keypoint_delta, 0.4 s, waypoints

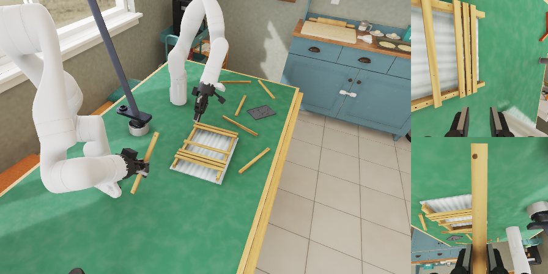R -181 652 566, 30 65 70, -89 -8 46, 15. L 2 685 880, -27 76 -59, -26 -65 -72, 24. Camera 889, 4 67 74, 100 -5 0

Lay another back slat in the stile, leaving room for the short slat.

R563494549510450532516474514 L523485540486444467482467456
